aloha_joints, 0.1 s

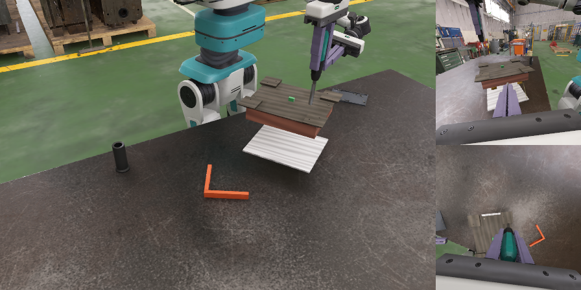R joints 107 29 -91 58 -81 104 30, 580 -247 370, 0 0 -100, 0 -100 0, 27. L joints 33 45 -42 97 -60 60 -69, 442 53 220, -1 -95 -31, -100 -2 8, 2. Torso joints 408. Base. Camera 1045 -1125 802, -56 58 -59, 72 69 0
[0.575, 0.793, -0.741, 1.695, -1.039, 1.040, -1.207, 0.01, 1.869, 0.510, -1.594, 1.017, -1.410, 1.811, 0.527, 0.21, 0.408, 0.000, 0.000, 0.000]

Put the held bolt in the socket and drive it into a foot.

[0.514, 0.665, -0.714, 1.610, -0.994, 1.021, -1.388, 0.00, 1.870, 0.510, -1.593, 1.018, -1.410, 1.813, 0.528, 0.00, 0.409, 0.000, 0.000, 0.000]
